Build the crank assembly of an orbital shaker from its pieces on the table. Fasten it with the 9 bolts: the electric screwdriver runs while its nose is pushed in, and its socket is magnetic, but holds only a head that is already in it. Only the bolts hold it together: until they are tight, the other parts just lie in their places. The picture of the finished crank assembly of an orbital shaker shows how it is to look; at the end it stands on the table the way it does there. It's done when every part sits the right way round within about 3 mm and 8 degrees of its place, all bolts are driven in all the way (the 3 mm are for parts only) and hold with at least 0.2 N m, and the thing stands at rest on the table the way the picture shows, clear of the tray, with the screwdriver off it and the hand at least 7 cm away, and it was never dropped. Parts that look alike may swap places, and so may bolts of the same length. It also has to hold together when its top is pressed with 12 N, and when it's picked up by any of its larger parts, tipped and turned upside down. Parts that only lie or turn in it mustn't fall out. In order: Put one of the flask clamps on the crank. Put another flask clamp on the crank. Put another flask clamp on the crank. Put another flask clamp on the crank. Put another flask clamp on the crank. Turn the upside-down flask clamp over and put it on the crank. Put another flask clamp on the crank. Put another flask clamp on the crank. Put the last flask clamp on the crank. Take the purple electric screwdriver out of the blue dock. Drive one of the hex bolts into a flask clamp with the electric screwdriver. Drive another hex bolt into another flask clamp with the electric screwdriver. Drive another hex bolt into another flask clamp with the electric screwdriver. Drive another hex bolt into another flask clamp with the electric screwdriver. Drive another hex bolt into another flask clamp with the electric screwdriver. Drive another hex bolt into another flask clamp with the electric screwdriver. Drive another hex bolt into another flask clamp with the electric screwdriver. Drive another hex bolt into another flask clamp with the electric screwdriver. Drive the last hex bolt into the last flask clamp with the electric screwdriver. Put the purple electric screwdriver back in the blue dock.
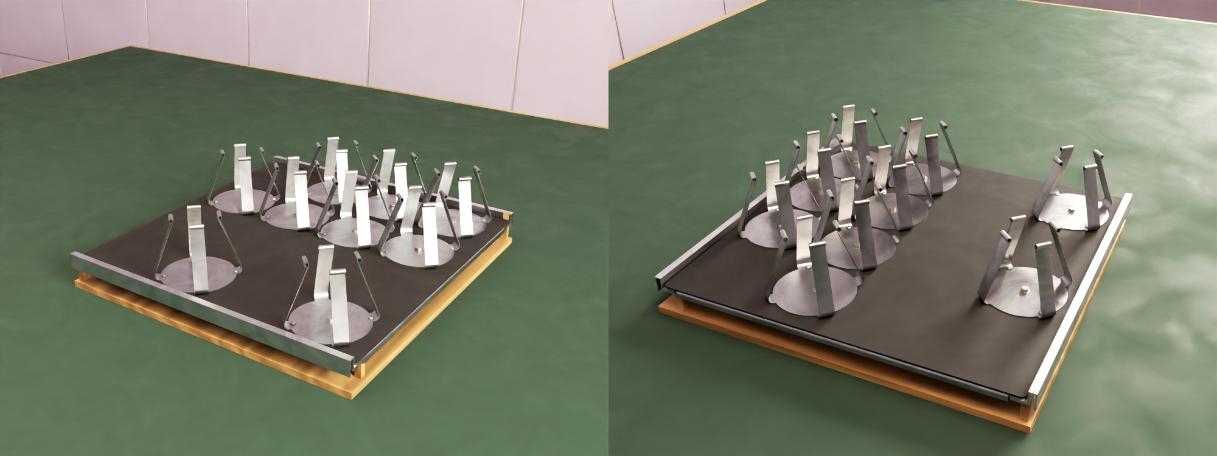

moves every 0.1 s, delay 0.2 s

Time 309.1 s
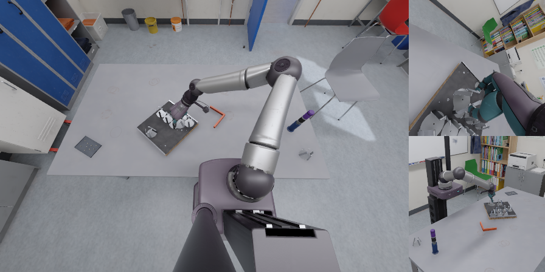C566 R462671355475595518436498423023t515520624i515572625m506545563r490543556l478542551e563580341

R501505501499458500500
R500511500499464500500
R499519500499472500500
R499529500500482500500
R500536500
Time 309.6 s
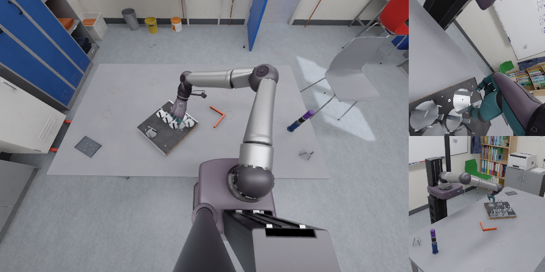C566 R463673355469595500490497401023t515520624i515572625m506545563r490543556l478542551e552592348

R501534499
R501527499
R501516499
hold
hold
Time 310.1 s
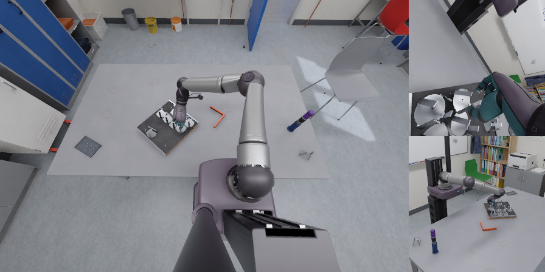C566 R463685355469595494506496400023t515520624i515572625m506545563r490543556l478542551e545600350

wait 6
R501499499500499500500
hold
hold
hold
hold
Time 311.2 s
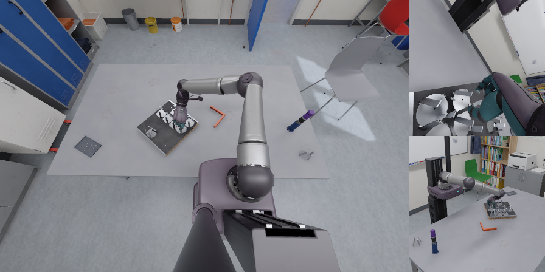C566 R463688355469595494506496400023t515520624i515572625m506545563r490543556l478542551e545601350

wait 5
R501500499
R500501499
R500502498500500499500
R500505498
R500506498
R500507498
R500506498
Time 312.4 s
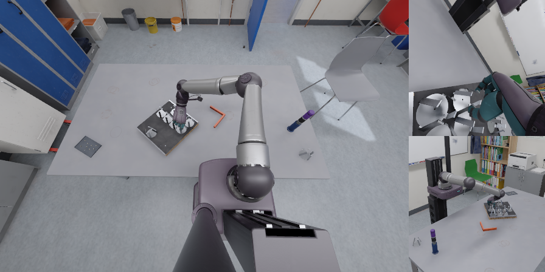C566 R462689355470595494507496400023t515520624i515572625m506545563r490543556l478542551e544602350

R501505498
R501503499501500499500
R501502499
hold
R501500499500500500500
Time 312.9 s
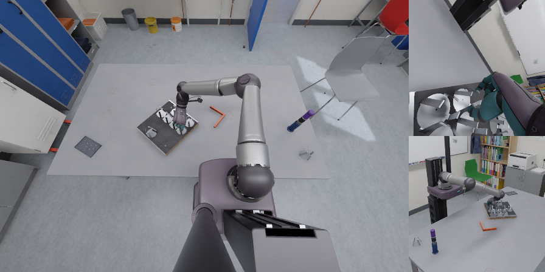C566 R462691355471595494507496400023t515520624i515572625m506545563r490543556l478542551e543603351

hold
hold
hold
Rt502511498
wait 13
Rt501507499i501494499
Rt500501500i500499500
Rt500498500i500502500
Rt500496500i500504500
Rt500492500i500508500m500500502r500499501l500499501
Rt500487500i500513500m500499506r500499502
Rt500491500i500510500m500500506r500498506l501498505
Ri500505500m500500506r500499504l500499503
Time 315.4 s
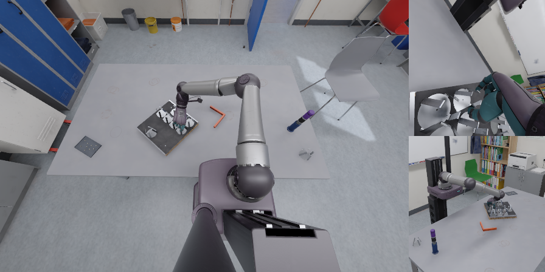C566 R462692355471596495507496400029t514517624i515577625m506545563r490543556l478542551e543603351

Rm500500505r500499503l501499506
Rm500499505r500498503l500499504
Rr500498503l501499504
Rr500499503l500500502
hold
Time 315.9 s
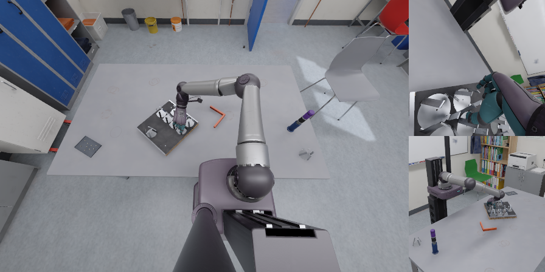C566 R462692355471596495507496400042t514507624i515586625m506544573r490540562l479539557e543603351

Rr500501501
Rr500501501
Rr500501501
Rr500501501
hold
Rr500500501
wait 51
R501495499
R501488500
R503476500500501500500
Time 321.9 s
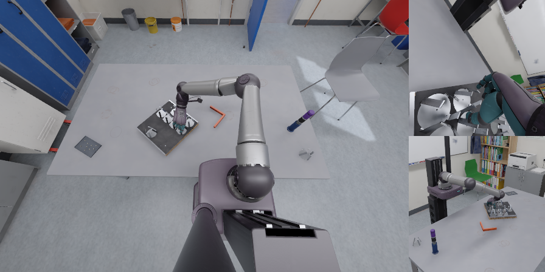C566 R462692355471596495507496400042t515507624i515586625m506543574r490540566l479539559e543603351

R506465499500502500500
R517464501500507500500
R530470504500513499500
R545481507500519498500
R556490508500524498500e560482483
